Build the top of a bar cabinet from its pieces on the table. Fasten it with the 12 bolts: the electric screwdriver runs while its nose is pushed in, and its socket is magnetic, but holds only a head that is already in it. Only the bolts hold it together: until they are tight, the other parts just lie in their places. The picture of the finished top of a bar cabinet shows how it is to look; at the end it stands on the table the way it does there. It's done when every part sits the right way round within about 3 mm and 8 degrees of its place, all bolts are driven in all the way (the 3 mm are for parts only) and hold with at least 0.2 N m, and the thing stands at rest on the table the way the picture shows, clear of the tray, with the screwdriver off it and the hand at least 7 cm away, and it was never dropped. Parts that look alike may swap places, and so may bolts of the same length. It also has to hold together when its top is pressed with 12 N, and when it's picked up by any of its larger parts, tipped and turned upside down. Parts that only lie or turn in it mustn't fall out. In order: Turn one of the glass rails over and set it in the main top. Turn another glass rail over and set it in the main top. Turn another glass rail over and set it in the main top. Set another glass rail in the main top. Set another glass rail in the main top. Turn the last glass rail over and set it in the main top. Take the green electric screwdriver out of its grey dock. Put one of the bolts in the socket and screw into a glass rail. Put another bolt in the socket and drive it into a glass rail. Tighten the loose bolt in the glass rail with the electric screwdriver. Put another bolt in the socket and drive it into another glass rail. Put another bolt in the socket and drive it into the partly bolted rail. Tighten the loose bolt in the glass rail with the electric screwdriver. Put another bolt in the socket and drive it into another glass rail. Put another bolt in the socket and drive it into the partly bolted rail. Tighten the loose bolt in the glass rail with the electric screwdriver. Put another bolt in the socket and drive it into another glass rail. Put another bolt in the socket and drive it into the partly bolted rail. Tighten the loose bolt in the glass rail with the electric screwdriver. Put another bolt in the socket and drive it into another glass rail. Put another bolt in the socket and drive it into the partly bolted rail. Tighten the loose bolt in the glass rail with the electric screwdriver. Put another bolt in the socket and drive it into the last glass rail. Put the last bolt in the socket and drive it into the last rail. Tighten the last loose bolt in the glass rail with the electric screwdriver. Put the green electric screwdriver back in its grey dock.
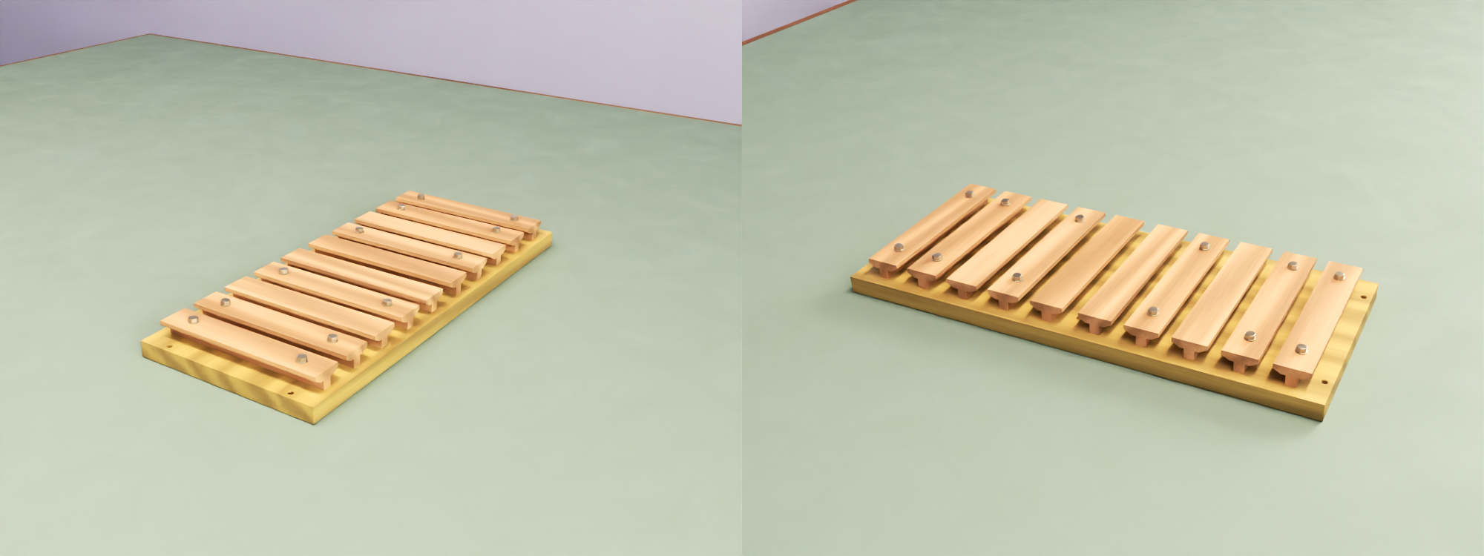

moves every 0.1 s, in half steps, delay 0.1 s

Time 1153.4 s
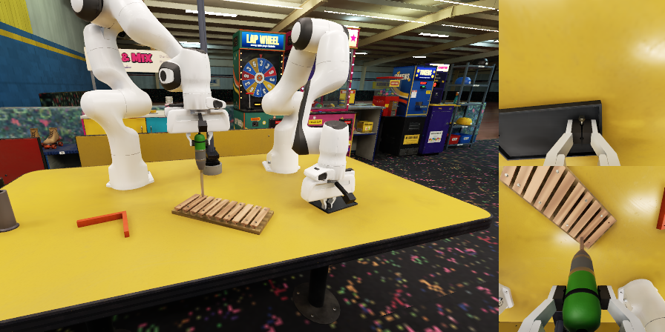C517 R460546454500600500405500469036e371435505 L569599444500600500407500462002e566454504

L499440497498496499500
L499418497498492499500
L496420499494474498500
L491440503489456495500
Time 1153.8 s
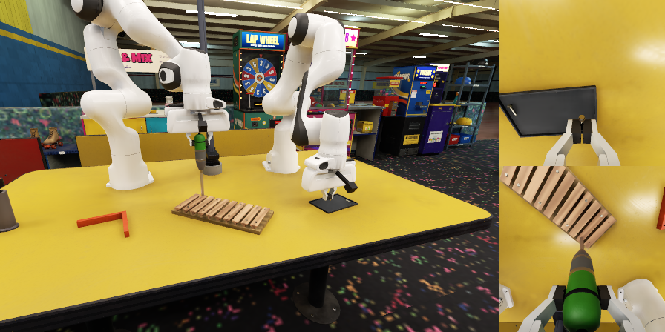C517 R460546454500600500405500469036e371435505 L569588444501600498409500459002e563447513

L488468505486446490500
L489486501487442488500
L491496501487444488500
L492496500490446486500
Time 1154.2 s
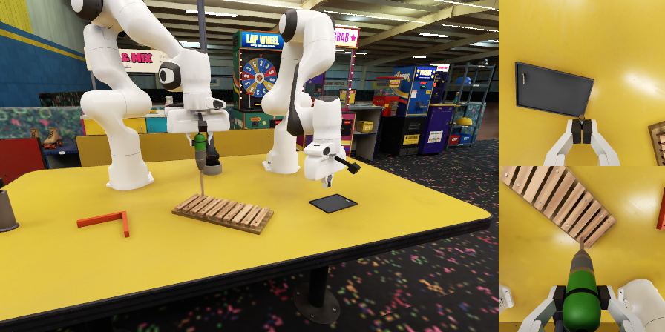C517 R460546454500600500405500469036e371435505 L567579444509599491430500428002e556442520

L490494499490446484500
L490494499493444483500
L491494501495444482500
L491494501495442482500
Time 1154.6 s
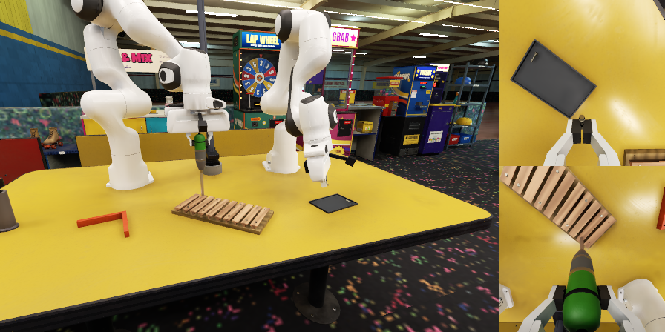C517 R460546454500600500405500469036e371435505 L565578445526596492470500405002e551441520

L489494503498442480500
L488494505500442481500
L488494505503442482500
L486494504504440480500
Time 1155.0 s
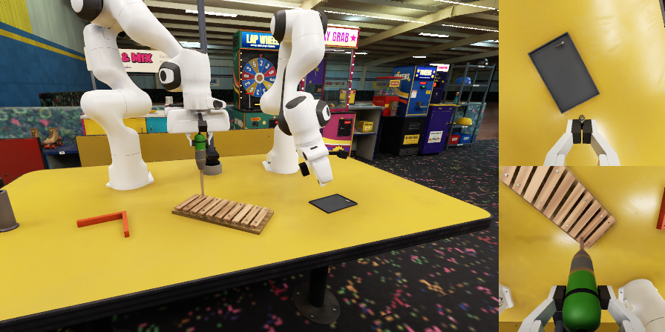C517 R460546454500600500405500469036e371435505 L563577445540592505513499401002e547442518

L484494504508440481500
L484494505510442482500
L486496506511442485500
L486496506511442485500
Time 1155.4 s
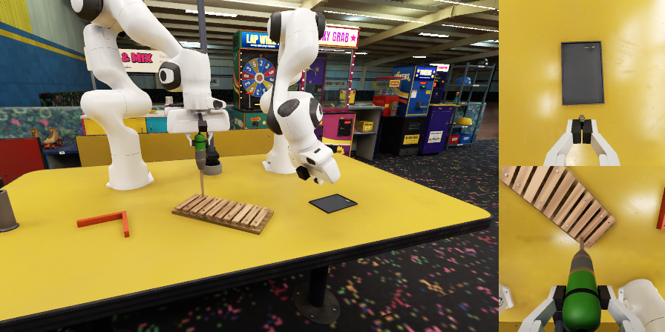C517 R460546454500600500405500469036e371435505 L560575446544585528555500416002e544445512

L486496506515442486500
L484494505516442488500
L484494505518442491500
L486494504518440491500
